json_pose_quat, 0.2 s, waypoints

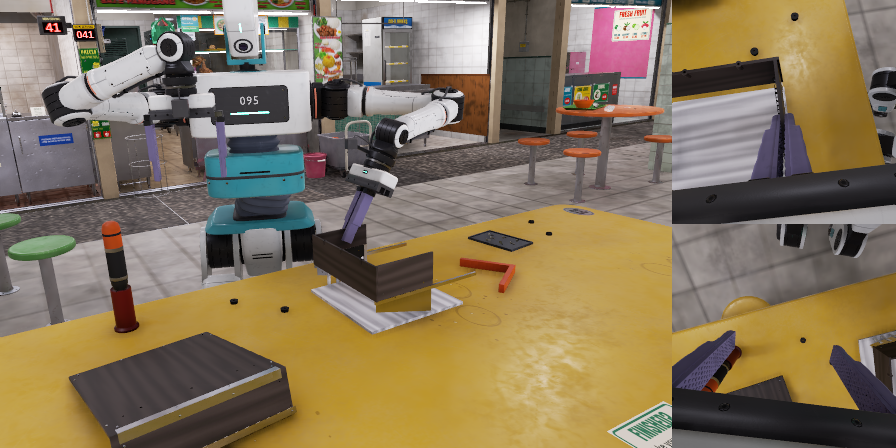R 422 -128 280, 0 0 -100, 0 100 0, 128. L 437 205 115, 20 -46 -86, -91 -40 0, 4. Base. Camera 1604 45 500, -95 11 -29, 13 99 -4
{"right": {"position": [0.422, -0.128, 0.280], "rotation": [0.002, 0.000, 1.000, 0.002], "gripper": 0.128}, "left": {"position": [0.437, 0.205, 0.115], "rotation": [0.144, 0.809, -0.526, 0.218], "gripper": 0.004}, "base": [0.000, 0.000, 0.000]}

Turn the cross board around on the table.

{"left": {"position": [0.442, 0.197, 0.115], "rotation": [0.127, 0.842, -0.474, 0.222], "gripper": 0.000}}
